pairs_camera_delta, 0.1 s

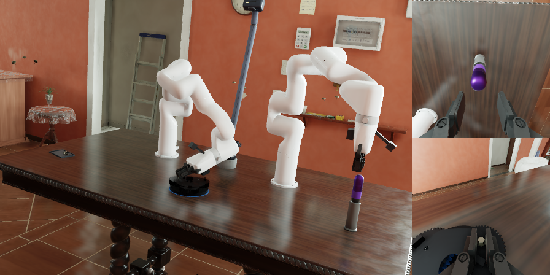R -102 150 1861, -83 41 -38, -50 -23 84, 14. L 541 93 1531, -9 97 23, -45 17 -88, 52. Camera 649, 9 -97 -23

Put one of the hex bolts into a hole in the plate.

R: position x=+0 y=+0 z=+0 rotation rx=-0.1 ry=+0.0 rz=-0.1 grip=+15
